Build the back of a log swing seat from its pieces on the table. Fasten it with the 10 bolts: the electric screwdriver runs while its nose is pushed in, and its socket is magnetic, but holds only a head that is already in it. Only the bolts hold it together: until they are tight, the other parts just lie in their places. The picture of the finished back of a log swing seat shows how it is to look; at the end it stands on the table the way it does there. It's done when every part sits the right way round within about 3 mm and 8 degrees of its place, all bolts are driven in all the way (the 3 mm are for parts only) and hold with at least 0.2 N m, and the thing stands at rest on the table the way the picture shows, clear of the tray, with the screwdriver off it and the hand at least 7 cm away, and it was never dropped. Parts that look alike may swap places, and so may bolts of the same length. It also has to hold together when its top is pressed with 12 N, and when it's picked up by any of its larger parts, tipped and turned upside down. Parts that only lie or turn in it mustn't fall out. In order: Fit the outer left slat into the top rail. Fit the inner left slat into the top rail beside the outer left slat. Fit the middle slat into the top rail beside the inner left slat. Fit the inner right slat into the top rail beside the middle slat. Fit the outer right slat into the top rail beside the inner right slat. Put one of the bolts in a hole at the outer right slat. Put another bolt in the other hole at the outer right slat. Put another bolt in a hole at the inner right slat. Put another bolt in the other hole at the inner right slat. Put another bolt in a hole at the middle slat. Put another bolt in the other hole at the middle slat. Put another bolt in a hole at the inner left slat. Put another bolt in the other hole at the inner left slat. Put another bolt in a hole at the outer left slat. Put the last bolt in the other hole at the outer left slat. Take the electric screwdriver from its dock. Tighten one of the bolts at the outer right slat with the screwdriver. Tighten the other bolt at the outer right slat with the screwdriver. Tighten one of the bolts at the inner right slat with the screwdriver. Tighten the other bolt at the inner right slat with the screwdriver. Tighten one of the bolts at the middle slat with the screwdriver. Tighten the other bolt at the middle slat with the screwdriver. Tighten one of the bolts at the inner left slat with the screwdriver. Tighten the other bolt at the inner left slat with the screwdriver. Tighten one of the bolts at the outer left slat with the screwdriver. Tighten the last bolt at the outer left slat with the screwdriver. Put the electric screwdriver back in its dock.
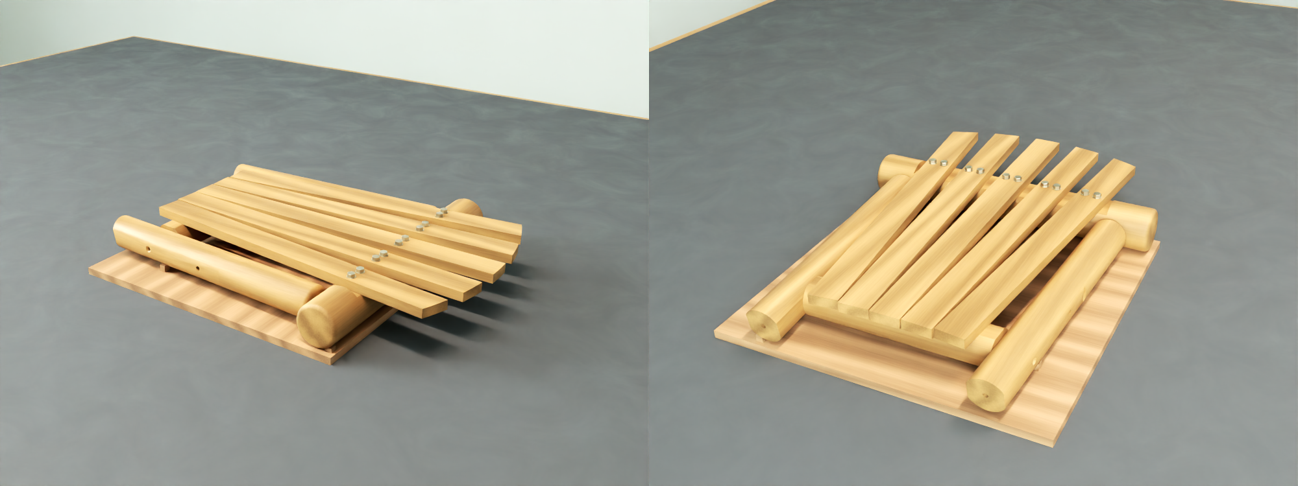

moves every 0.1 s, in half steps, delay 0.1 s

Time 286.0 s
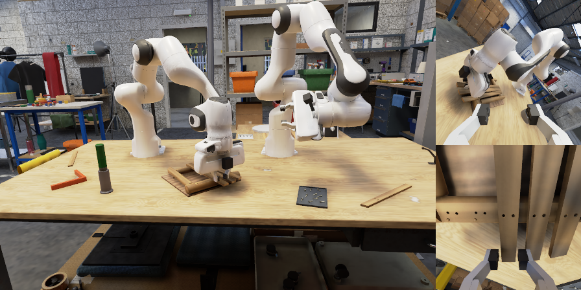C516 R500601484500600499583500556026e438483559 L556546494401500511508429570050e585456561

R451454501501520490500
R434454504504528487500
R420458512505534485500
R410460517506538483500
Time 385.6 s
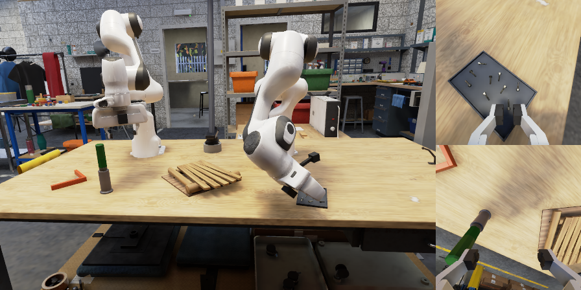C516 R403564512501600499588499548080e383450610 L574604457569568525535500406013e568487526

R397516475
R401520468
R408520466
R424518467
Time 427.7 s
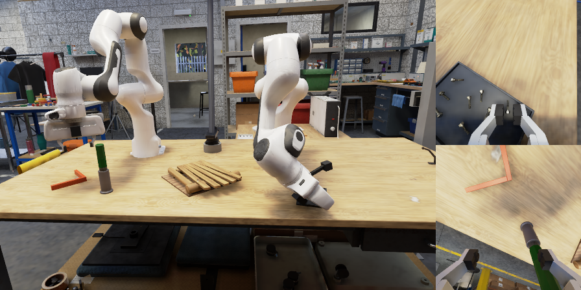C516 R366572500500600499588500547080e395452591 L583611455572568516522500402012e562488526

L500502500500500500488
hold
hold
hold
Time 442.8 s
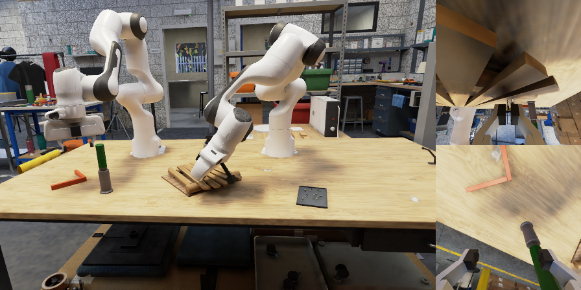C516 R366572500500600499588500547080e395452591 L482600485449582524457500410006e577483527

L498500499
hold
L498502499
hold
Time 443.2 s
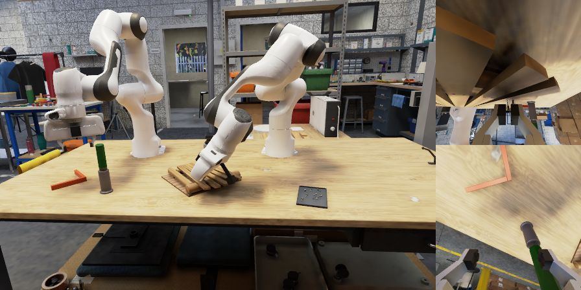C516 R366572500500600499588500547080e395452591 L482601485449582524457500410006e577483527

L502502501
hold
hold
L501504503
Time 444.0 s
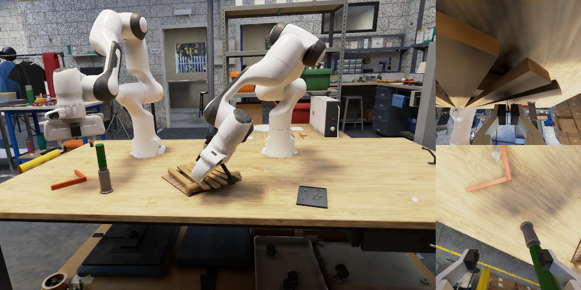C516 R366572500500600499588500547080e395452591 L482601486449582524457500410006e577484527

hold
hold
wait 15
L500500500500502500514
L500500500500502500506
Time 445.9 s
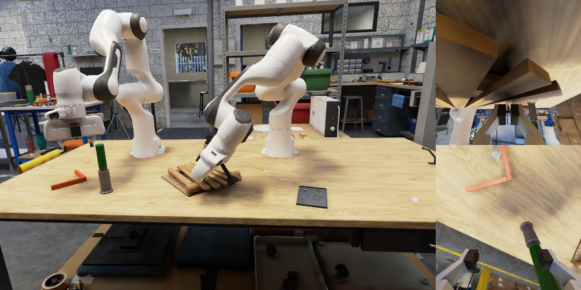C516 R366572500500600499588500547080e395452591 L482601486449582524457500410006e577484527

L500500500500500500500
hold
hold
hold
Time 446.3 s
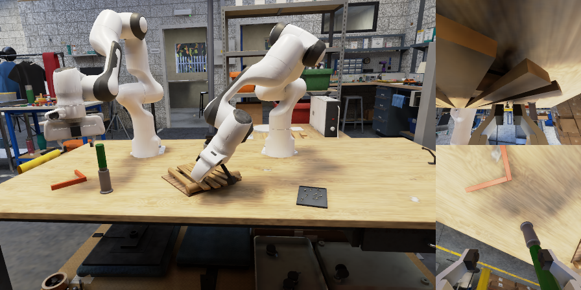C516 R366572500500600499588500547080e395452591 L482601486449582524457500410012e577484527

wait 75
L500498500
L498494499
L498486499
L498476499
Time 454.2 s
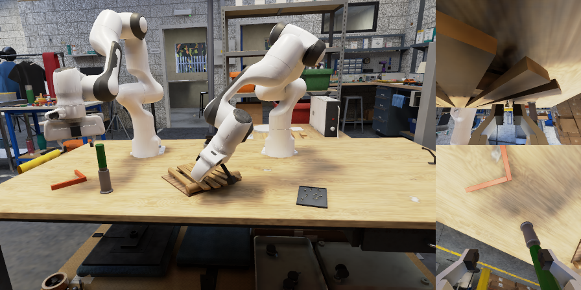C516 R366572500500600499588500547080e395452591 L482601486449582524457500410012e577484527

L500464500
L501450498
L501438498
L500428500
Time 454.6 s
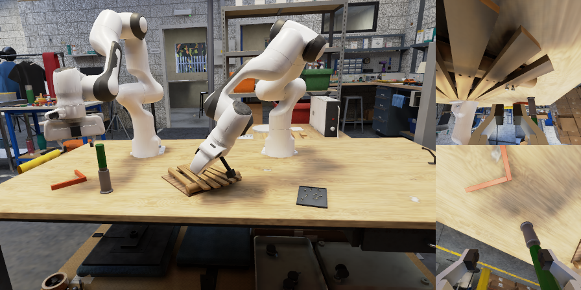C516 R366572500500600499588500547080e395452591 L482593486449583524457500410012e578479531

L499426502
L499430502
L500442500
L501458498
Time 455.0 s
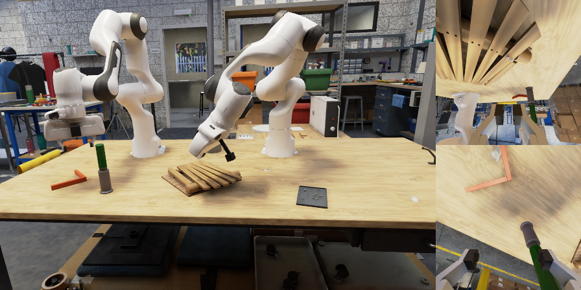C516 R366572500500600499588500547080e395452591 L482578486449583524457500410012e579470539

L503474499
hold
hold
hold
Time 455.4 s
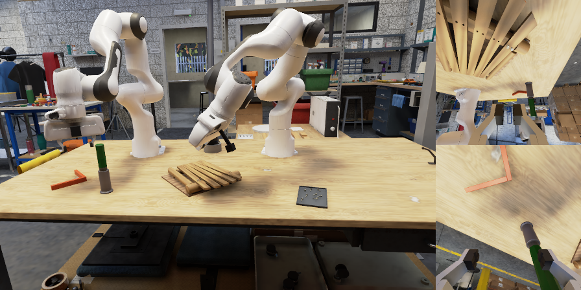C516 R366572500500600499588500547080e395452591 L482572486449583524457500410012e580467542

hold
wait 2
L501500498
L503500497503496499500
L508502496507488498500
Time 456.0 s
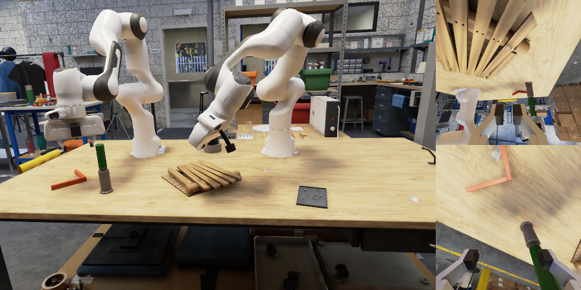C516 R366572500500600499588500548080e395452591 L482572485449582524457500410012e580467542

L512504495509482497500
L517506493514474496500e495492509
L522506490518466495500
L527506488521460494500
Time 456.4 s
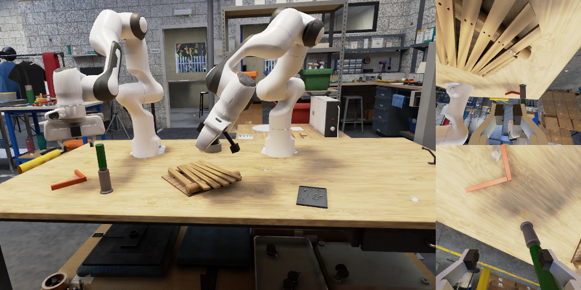C516 R366572500500600499588500547080e395452591 L485573484447582523473510404012e580467543

L532508485525454493500
L537508485530448493500
L542508482532440493500
L547508479534434492500e494488517
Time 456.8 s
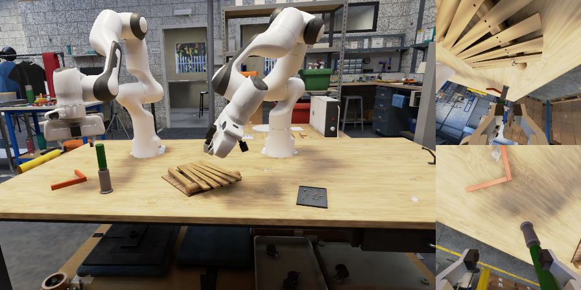C516 R366572500500600499588500547080e395452591 L492574481443580519510530405012e580465545

L552508477538430493500
L556506476539428496500
L562508476541422497500
L564506477542418499500e496486520
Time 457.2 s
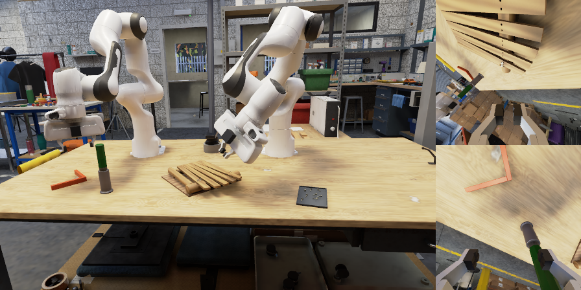C516 R366572500500600499588500547080e395452591 L504576476438578510557553437012e580463548

L569502476544416502500
L573500475545414504500
L575500476546414507500
L576500480546414509500e495488522
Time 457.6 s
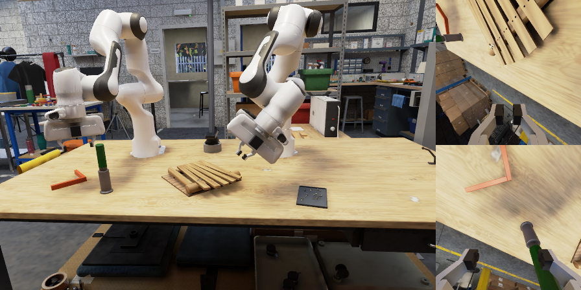C516 R366572500500600499588500547080e395452591 L519576471435576495576565504012e580460553

L580498482544412512500
L579494484541412515500
L580494486541414517500
L577492489538418519500
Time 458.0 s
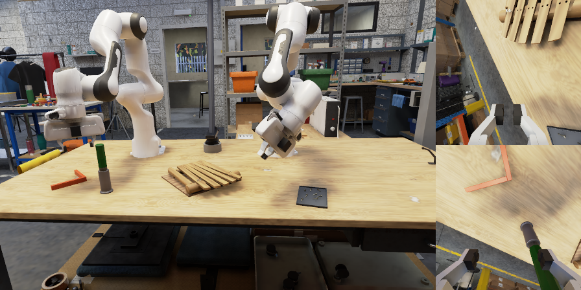C516 R366572500500600499588500547080e395452591 L536576467437574476544559568012e580457558

L578494494537420522500
L571492496532424525500
L568492497530428524500
L563492500525434525500
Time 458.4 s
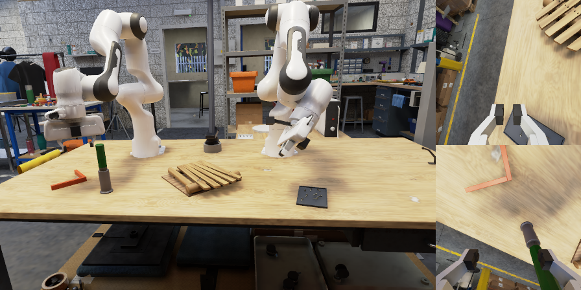C516 R366572500500600499588500547080e395452591 L552574466443572459484539591012e580455562

L560492503524440524500
L555492505520446523500
L547490503516452522500
L539494504514458521500
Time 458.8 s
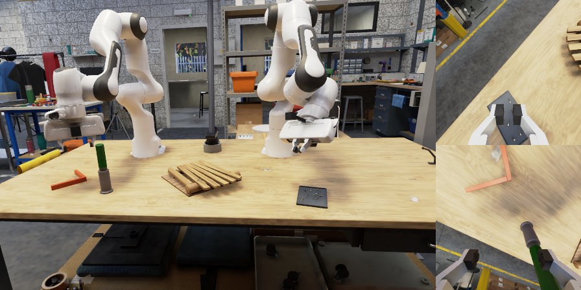C516 R366572500500600499588500547080e395452591 L565572466451570448440517578012e580453566

L534496505511464518500
L528496505508472513500
L520496502505478510500
L512496502504486506500
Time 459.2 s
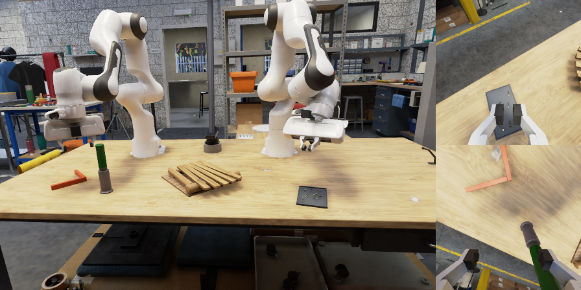C516 R366572500500600499588500547080e395452591 L572571467457568441421502561012e580453569

L506498502503494503500
hold
L500502500
hold
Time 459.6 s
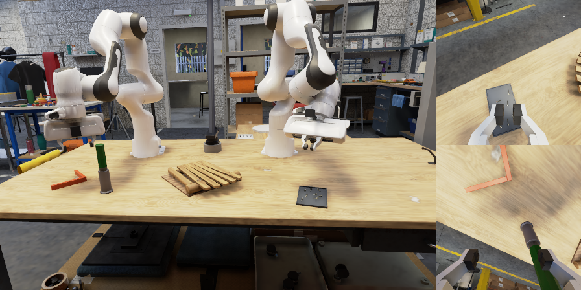C516 R366572500500600499588500547080e395452591 L573571467458568440418499557012e580452570

hold
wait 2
L500508500
L500520500
L500542500e512514464
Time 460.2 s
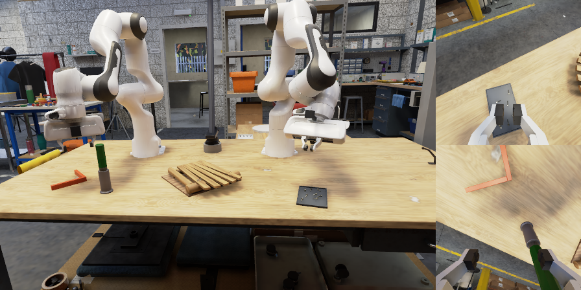C516 R366572500500600499588500547080e395452591 L573572467458568440418499557012e580453569

L499562502
L499584502
L497598501
L498596499
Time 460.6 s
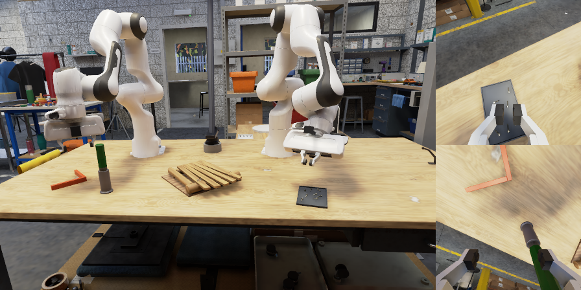C516 R366572500500600499588500548080e395452591 L573587467458568440418500557012e584457558

L500584500
L504562501
L501542503
L500520500
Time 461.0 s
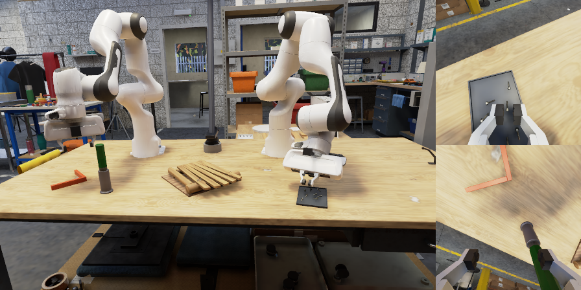C516 R366572500500600499588500548080e395452591 L573603467458568440418500557012e590467544

hold
hold
hold
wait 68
L500506500
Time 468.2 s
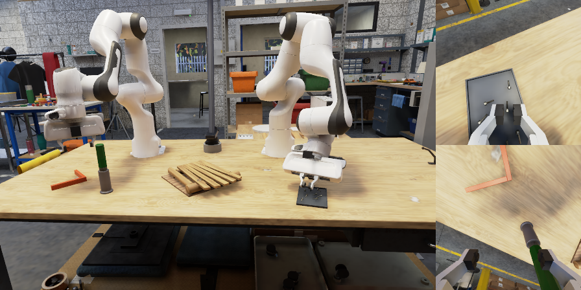C516 R366572500500600499588500547080e395452591 L573605467458568440418499557012e591468542

L502512501500498500500
L502520501500496500500
L502524501498496499500
L502524501
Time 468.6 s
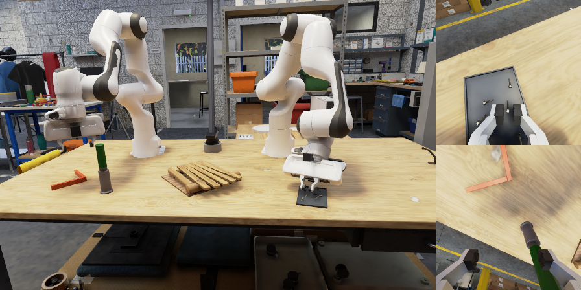C516 R366572500500600499588500547080e395452591 L573608467459568439417500556012e591470541

L502516501
L500508500
L500506500
hold
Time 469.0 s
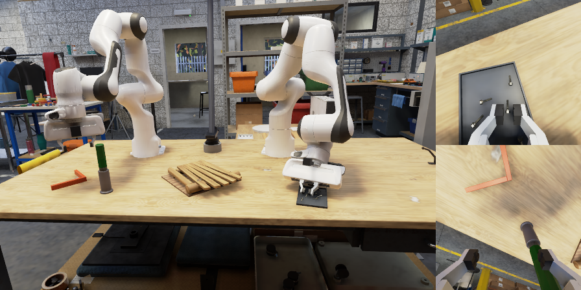C516 R366572500500600499588500547080e395452591 L573611468459568439417500555012e592472538

hold
L500502500502500501488
hold
hold
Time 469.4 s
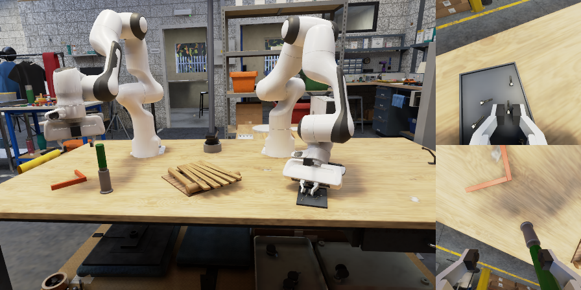C516 R366572500500600499588500547080e395452591 L574611467459568439417500555006e592472538

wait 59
L499496502
L499490502
L496482499497504495500
L492478499496510492500
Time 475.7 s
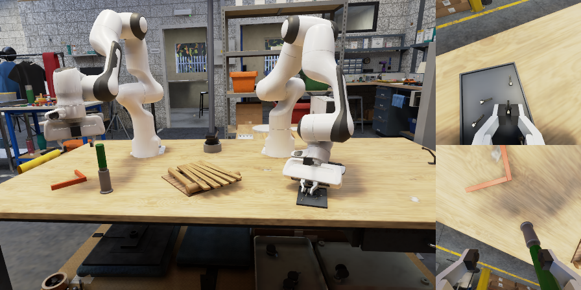C516 R366572500500600499588500547080e395452591 L573610468459568439417499555006e592472539

L485474501495518488500
L478472503494526481500
L468476508490534474500
L463482509487542468500
